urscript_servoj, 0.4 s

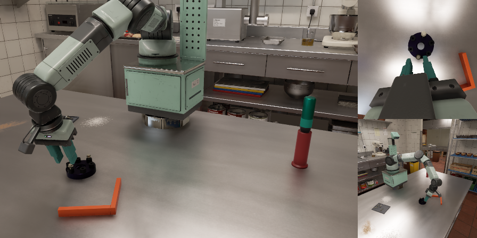R joints -22 74 -40 69 35 71 143, 522 -35 70, -36 -9 -93, -29 96 2, 30. Camera 1084 568 480, -84 -40 -36, -42 91 0
servoj([-0.3796, 1.2954, -0.6926, 1.2094, 0.6165, 1.2331, 2.4999])
rq_move(173)

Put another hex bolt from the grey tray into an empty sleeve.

servoj([-0.3620, 1.0998, -0.6373, 1.5334, 0.6463, 0.8907, 2.1282])
rq_move(194)
